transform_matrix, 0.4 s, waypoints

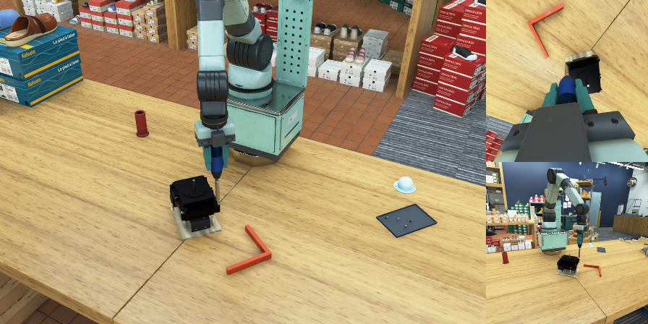R 419 94 236, 0 0 -100, 71 -71 0, 33. Camera 1320 670 973, -72 -40 -57, -48 88 0
matrix: 0.709 0.705 -0.001 0.419 0.705 -0.709 0.002 0.094 0.001 -0.002 -1.000 0.236; gripper: 0.033

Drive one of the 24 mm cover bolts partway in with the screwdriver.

matrix: 0.709 0.705 -0.001 0.420 0.705 -0.709 0.002 0.095 0.000 -0.002 -1.000 0.234; gripper: 0.000
